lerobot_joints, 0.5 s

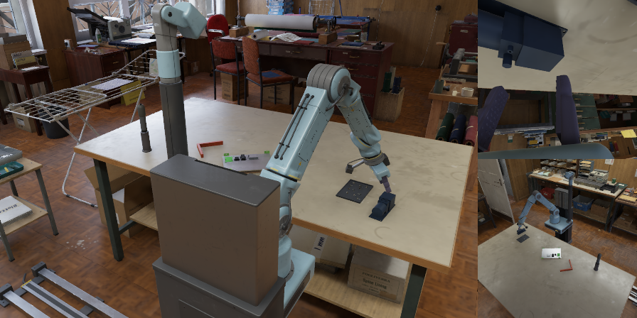R joints 12 34 -3 107 -45 30 67, 578 -191 858, 22 -36 -91, 84 54 -1, 55. Torso joints 431. Base. Camera -696 -410 1543, 75 49 -44, 54 -84 -2
{"j1.pos": 12.3, "j2.pos": 33.5, "j3.pos": -2.9, "j4.pos": 107.3, "j5.pos": -44.9, "j6.pos": 29.5, "j7.pos": 67.0, "grip.pos": 76, "t1.pos": 430.6, "forward.pos": 0.0, "left.pos": 0.0, "turn_left.pos": 0.0}

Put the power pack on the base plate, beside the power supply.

{"j1.pos": 29.2, "j2.pos": 33.6, "j3.pos": 14.7, "j4.pos": 106.2, "j5.pos": -38.5, "j6.pos": 34.1, "j7.pos": 37.3, "grip.pos": 69, "t1.pos": 430.5, "forward.pos": 0.0, "left.pos": 0.0, "turn_left.pos": 0.0}
